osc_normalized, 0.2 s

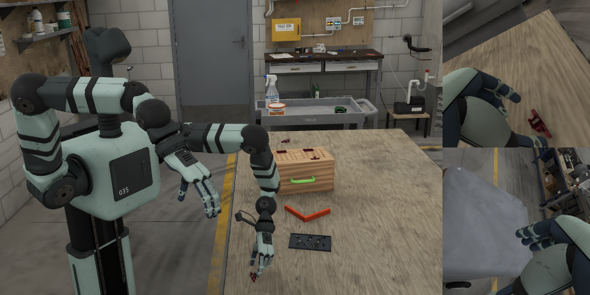R 530 -141 473, 0 0 -100, 100 0 0, 81, tips 13 -10 103, 18 89 104, 3 89 105, -11 90 102. L 392 235 40, -20 -28 -94, -81 59 0, 32, tips 12 -8 105, 13 -70 105, 5 -37 62, -9 -34 55. Base. Camera 1107 -723 892, -62 71 -34, 77 64 -5

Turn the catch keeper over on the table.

[0.000, -0.003, 0.000, 0.000, 0.000, 0.000, -1.00, 0.000, 0.000, 0.000, 0.000, 0.000, 0.000, 0.000, 0.000, 0.000, 0.000, 0.000, 0.000, -0.004, -0.004, -0.023, -0.089, 0.065, 0.000, 0.20, 0.000, 0.000, 0.000, 0.000, 0.000, 0.000, 0.000, 0.000, 0.000, 0.000, 0.000, 0.000, 0.000, 0.000, 0.000]
